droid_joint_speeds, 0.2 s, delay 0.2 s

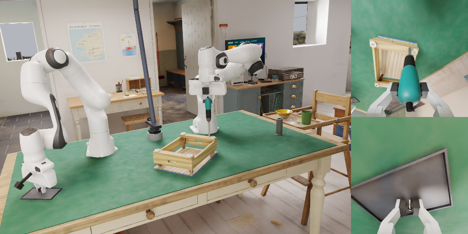R joints -76 31 24 137 -41 18 39, 395 -695 15, 1 0 -100, -81 -58 -1, 11. L joints -78 70 118 147 -56 87 -150, 393 186 298, 1 0 -100, 68 73 0, 35. Camera 1746 -580 650, -89 37 -27, 40 91 -6

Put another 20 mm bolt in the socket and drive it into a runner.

[0.00, 0.00, 0.00, 0.00, 0.00, 0.00, 0.00, 0.86, 0.00, 0.00, 0.00, 0.00, 0.00, 0.00, 0.00, 0.69]
